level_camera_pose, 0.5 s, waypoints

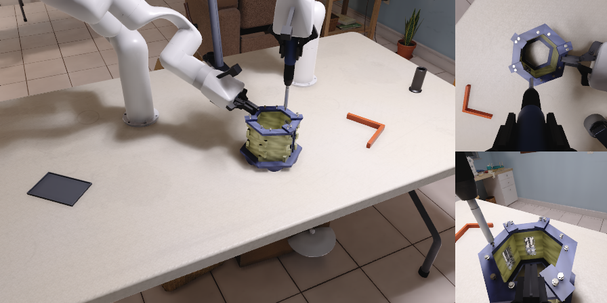R 65 656 1053, 83 36 -42, -49 11 -86, 0. L 173 481 1068, 0 100 1, -95 0 32, 34. Camera 1572, 0 62 79, 100 0 0
R516664513583536458451511414000 L543620517500600501405500532034

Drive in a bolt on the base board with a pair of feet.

R516666514583538458451512414000 L543620517500600501405500532000
